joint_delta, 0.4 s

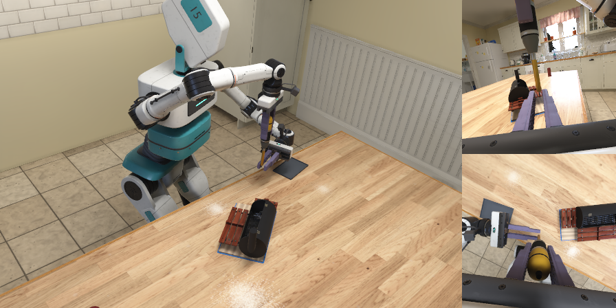R joints 129 8 -108 81 -50 87 66, 432 0 272, 0 0 -100, 0 -100 0, 36. L joints 25 37 -39 95 -47 57 -88, 431 8 117, 0 -100 0, -100 0 0, 17. Torso joints 279. Base. Camera 935 -1310 1094, -37 75 -55, 88 48 6

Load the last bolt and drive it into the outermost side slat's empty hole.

R503499502495502505498491 L499500500500500500499500 B500500500
